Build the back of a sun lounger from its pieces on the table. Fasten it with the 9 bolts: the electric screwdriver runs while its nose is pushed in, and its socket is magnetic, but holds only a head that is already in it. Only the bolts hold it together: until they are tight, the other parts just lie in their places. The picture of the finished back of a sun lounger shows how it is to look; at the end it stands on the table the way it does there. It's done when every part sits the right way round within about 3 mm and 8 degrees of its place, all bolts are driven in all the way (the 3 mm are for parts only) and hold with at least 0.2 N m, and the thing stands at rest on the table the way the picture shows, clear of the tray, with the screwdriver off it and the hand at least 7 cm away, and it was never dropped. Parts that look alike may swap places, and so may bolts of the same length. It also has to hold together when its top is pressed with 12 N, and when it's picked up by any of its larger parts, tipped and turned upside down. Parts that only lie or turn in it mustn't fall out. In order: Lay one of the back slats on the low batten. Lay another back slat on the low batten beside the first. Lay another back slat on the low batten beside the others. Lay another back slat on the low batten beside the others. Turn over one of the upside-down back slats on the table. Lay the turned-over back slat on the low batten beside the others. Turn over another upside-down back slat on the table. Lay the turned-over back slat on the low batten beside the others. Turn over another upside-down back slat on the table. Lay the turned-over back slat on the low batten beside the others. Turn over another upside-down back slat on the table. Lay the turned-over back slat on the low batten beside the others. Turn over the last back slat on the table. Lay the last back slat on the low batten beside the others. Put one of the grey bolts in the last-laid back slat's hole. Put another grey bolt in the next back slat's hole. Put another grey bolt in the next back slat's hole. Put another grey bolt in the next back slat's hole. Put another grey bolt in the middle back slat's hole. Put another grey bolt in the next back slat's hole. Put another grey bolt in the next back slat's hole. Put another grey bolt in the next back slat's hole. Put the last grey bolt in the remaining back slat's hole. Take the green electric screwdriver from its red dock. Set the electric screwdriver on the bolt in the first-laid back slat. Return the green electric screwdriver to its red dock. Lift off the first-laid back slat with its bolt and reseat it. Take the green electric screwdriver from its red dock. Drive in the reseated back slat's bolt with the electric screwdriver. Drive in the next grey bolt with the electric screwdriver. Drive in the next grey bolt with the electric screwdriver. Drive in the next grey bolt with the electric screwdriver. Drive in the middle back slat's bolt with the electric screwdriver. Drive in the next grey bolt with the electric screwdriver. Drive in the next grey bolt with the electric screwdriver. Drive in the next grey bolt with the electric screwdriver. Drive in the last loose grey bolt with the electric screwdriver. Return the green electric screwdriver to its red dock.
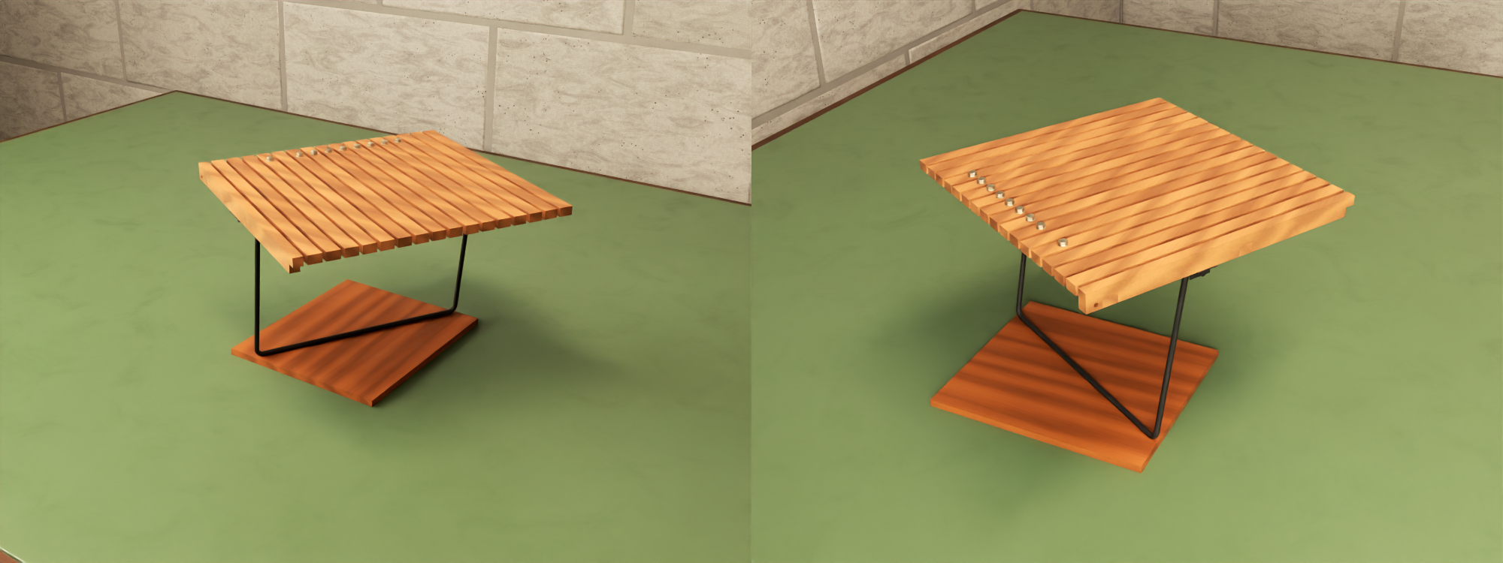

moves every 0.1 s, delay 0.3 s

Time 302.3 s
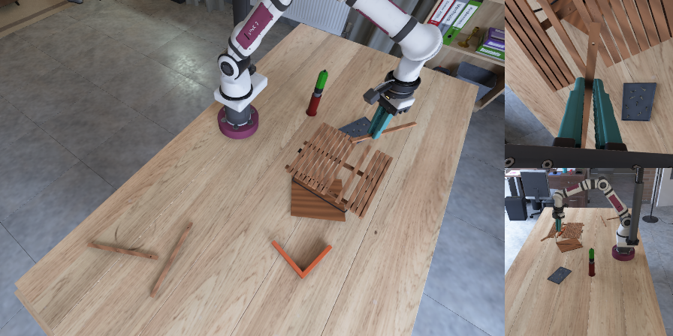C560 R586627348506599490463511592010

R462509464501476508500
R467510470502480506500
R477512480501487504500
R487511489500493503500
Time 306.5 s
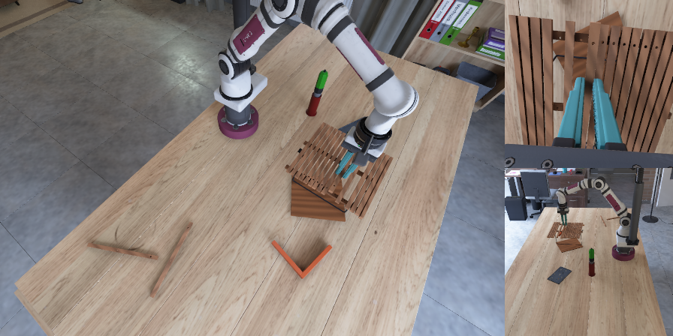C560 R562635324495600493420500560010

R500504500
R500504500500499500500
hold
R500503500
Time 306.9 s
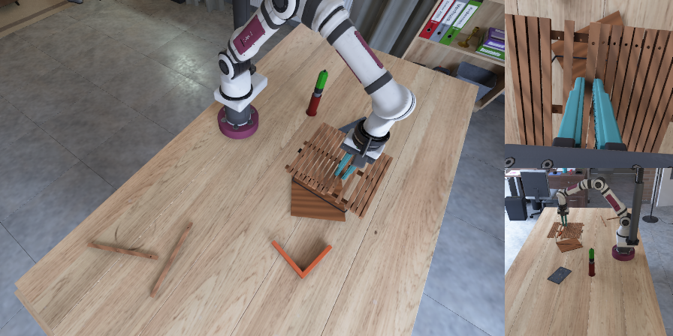C560 R562637324495600493420500560010

hold
hold
R501501500
hold
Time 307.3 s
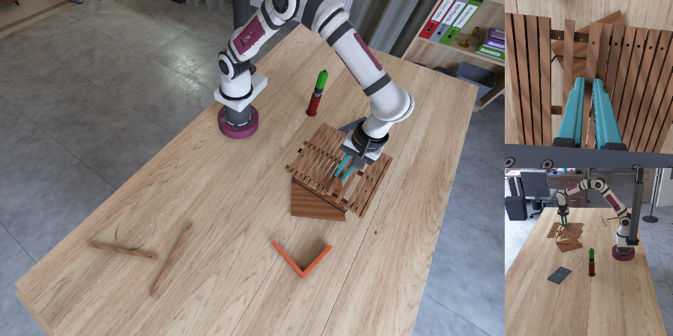C560 R562639324495600493419500559010

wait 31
R500500500500500500514
R500500500500500500507
hold
hold
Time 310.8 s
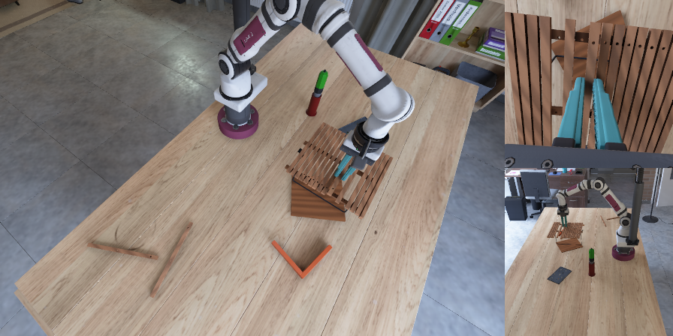C560 R562639323495600493419500559010

hold
hold
hold
hold
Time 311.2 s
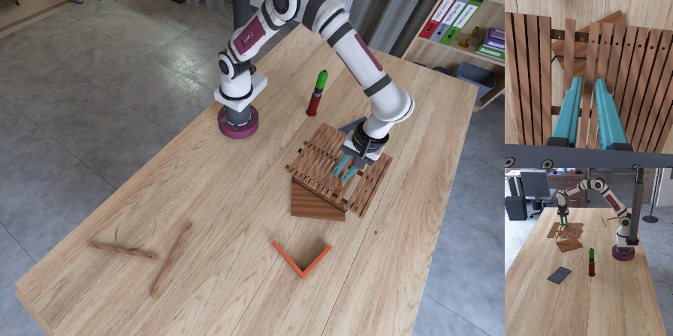C560 R562639324495600493419500559017

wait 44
R497491499500502500500
R493481497499505499507
R480482490499514498500
R466487483498524497500
R457490481498531497500
R453492482498534497500
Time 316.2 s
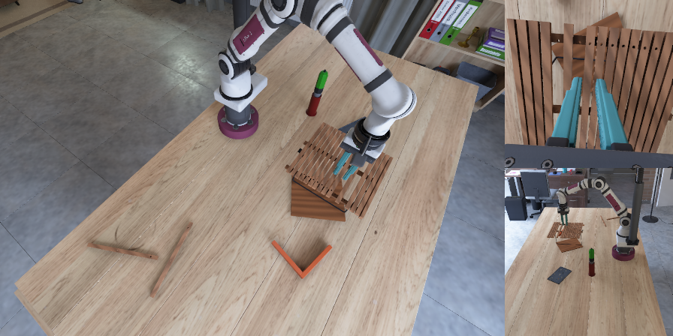C560 R561635323496600492421501562019

R452496483498535497500
R452500482498536497500
R453506482499537497500
R453511483500537498500
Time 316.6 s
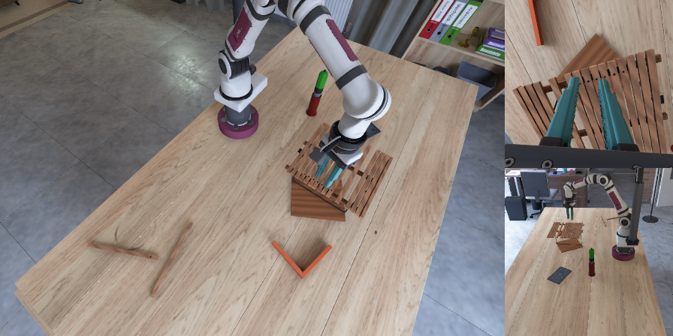C560 R546630316497600491449506586024

R454516483500536498500
R456521483501534498500
R457523483501533499500
R457525484501533499500
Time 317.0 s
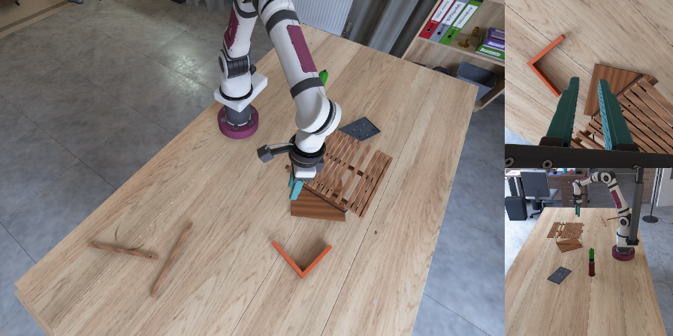C560 R526631308498600491501509600024

R457526487501533499500
R456525489501532499500
R455525492501532500500
R456524495501532500500
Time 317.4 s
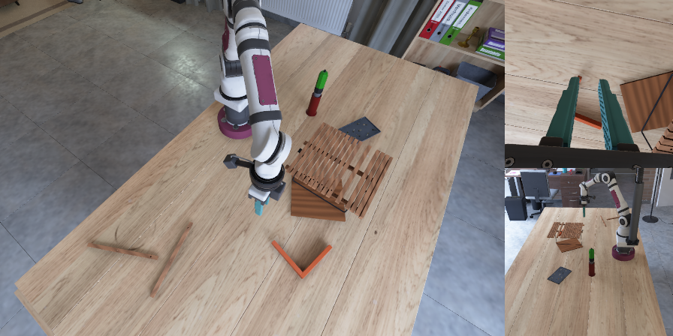C560 R506640301498600494551507586024

R455524498500532499500
R454524500500532499500
R454524503501532500500
R455524505501532500500
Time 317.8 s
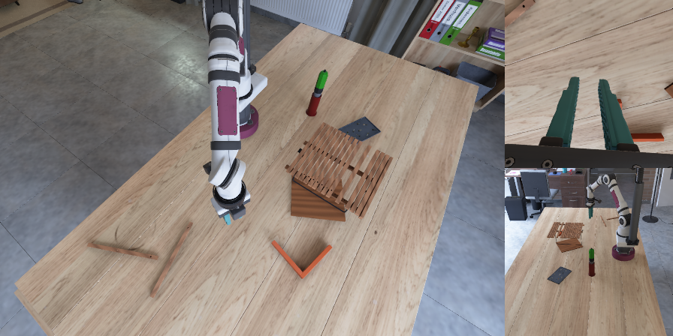C560 R485652296498600498588503547024

R457524507501531499500
R460524509501529500500
R468520509501523500500
R478514507500516500500
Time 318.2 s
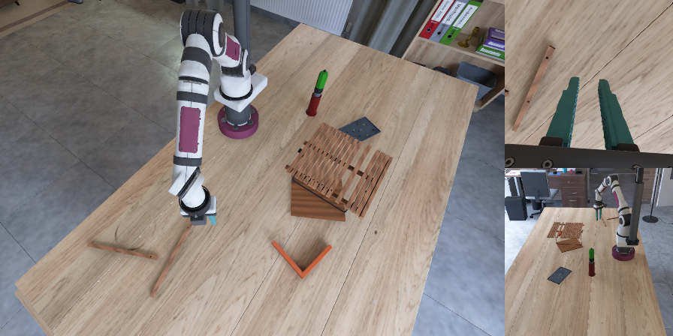C560 R465663297499600500600501500024

R488508504500509501500
hold
hold
hold
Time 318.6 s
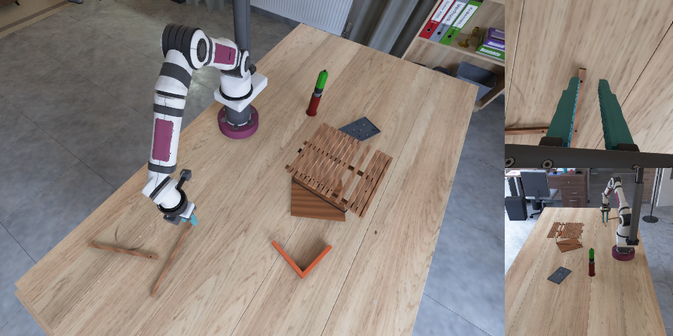C560 R451671301501600501594499466024

hold
hold
hold
hold
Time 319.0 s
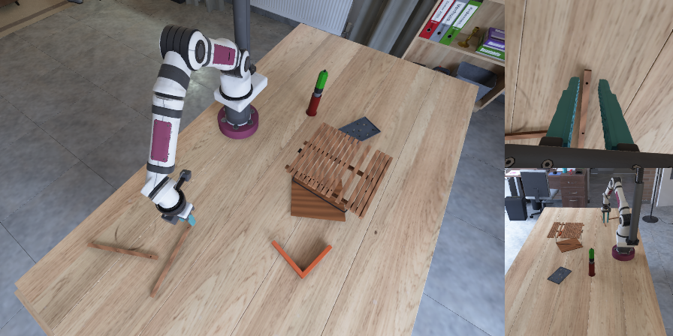C560 R450672301500600501593501464024

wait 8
R500503500
R499512500
R499519500
R499519500
R499514500
R499509500
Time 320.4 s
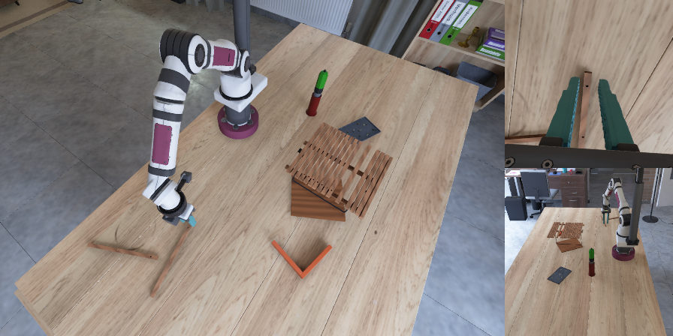C560 R450674301500600501593501464024

R500505500
R500503500
hold
hold
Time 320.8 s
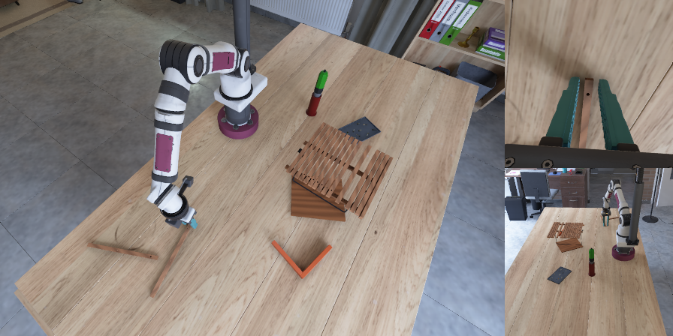C560 R449681301500600501593501464024

R500500500500500500484
hold
hold
hold
hold
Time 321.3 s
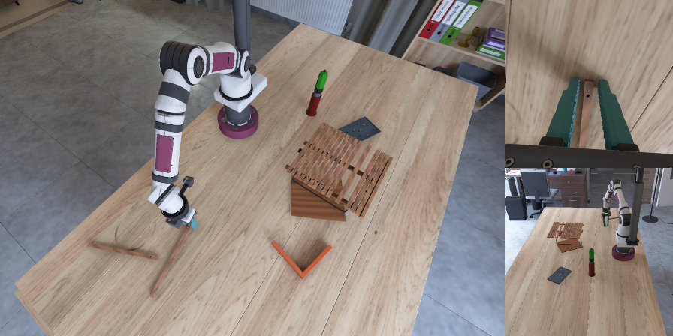C560 R449682301500600501593501464024

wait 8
R500494500
R501481501500501499500
R507469503501505495500
R518462505503512489500
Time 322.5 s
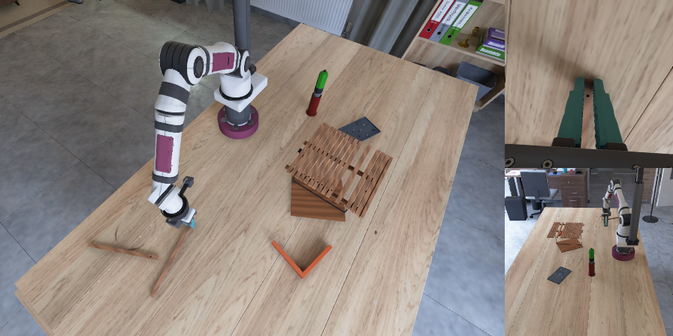C560 R449681301500600501593501464010

R529459506505518482500
R538460505507520476500
R543460503507520473500
R544460500507518471500
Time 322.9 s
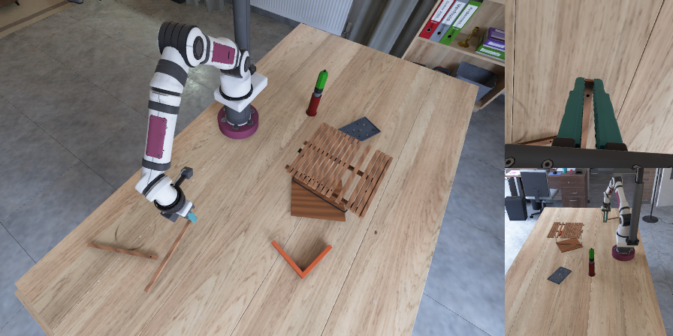C560 R455667303511599503587491452010

R543459498507516469500
R542456498507515468500
R540455496508515466500
R535457494510514465500
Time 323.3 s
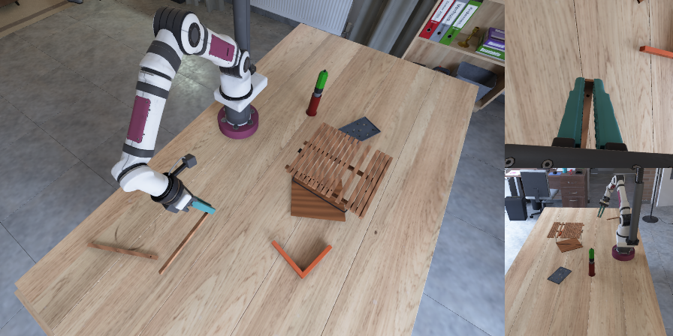C560 R473649304550587503561468428010

R529460492510513464500
R521465489511513464500
R511472486512513465500
R502481482511513465500
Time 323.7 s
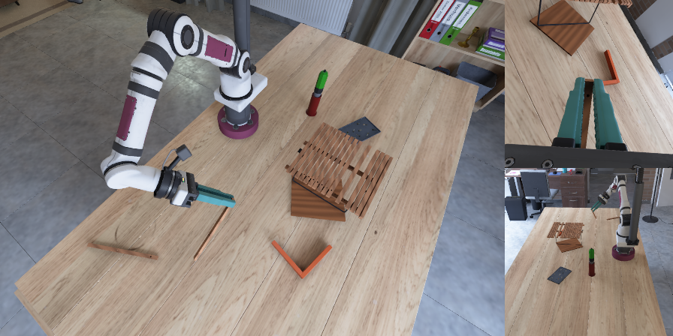C560 R487633302581558499529457415010

R492491478511513465500
R483503475512514465500
R478512476512514469500
R476516481510512474500
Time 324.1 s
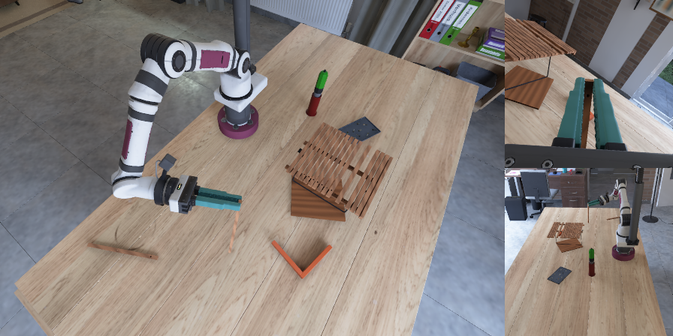C560 R493620295599506485487470406010

R479516488507509481500
R484515496504506490500
R488513501
R489512503
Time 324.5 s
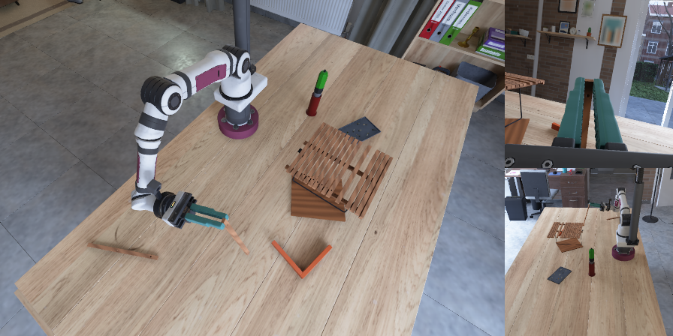C560 R483625286589470466463496407010

R487511505502501503500
R483512507504501508500
R481515509506500514500
R480516511508499518500
